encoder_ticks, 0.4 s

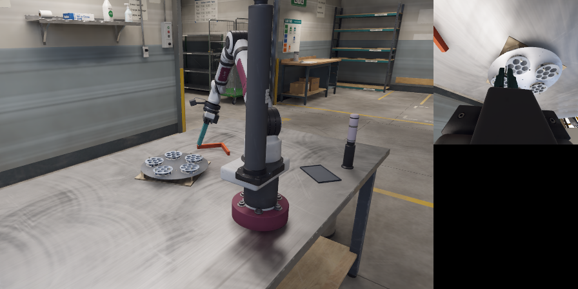R joints 34 41 93 13 54 68, 422 -189 96, 23 25 -94, -70 71 2, 6. Camera -425 704 510, 61 -72 -33, -77 -64 -1
2437,2515,3102,2196,2666,2823,6

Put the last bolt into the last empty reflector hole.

2384,2576,3049,2436,2668,2666,3
